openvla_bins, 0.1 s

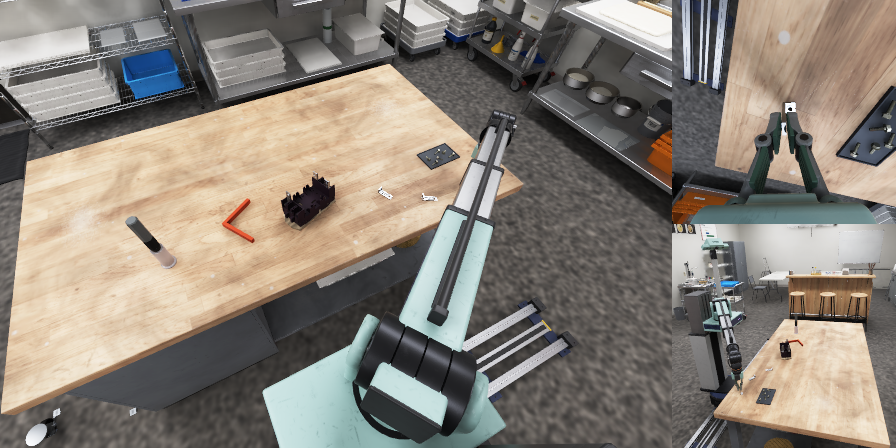R 510 -180 1163, 0 58 82, -76 -53 38, 8. Base. Camera 899, 0 -58 -82

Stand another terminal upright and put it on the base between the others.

128 128 128 128 128 128 0 128 128 128
